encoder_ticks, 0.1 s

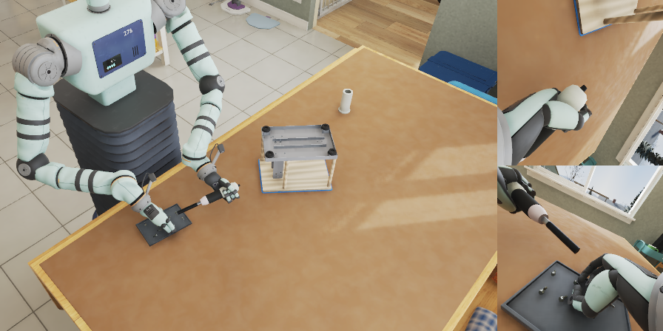R joints 7 30 -26 103 20 -54 74, 459 -194 760, 19 34 -92, 96 -24 12, 2, tips 15 29 89, 15 51 92, 5 36 62. L joints 44 8 -63 69 131 60 57, 583 -41 858, 91 -31 27, -32 -11 94, 0, tips 30 -52 87, 16 -28 64, 5 -27 62. Torso joints 280. Base. Camera 1162 -674 1892, -44 54 -72, 77 64 1
2125,2387,1753,3223,2274,1436,2888,2,15,29,89,15,51,92,5,36,62,2552,2144,1332,2837,3544,2727,2700,0,30,-52,87,16,-28,64,5,-27,62,280,0,0,2048

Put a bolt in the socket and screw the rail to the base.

2126,2385,1751,3214,2268,1443,2886,2,14,29,91,15,49,91,5,36,62,2554,2145,1334,2838,3551,2727,2695,0,29,-63,81,17,-38,41,5,-39,46,280,0,0,2048
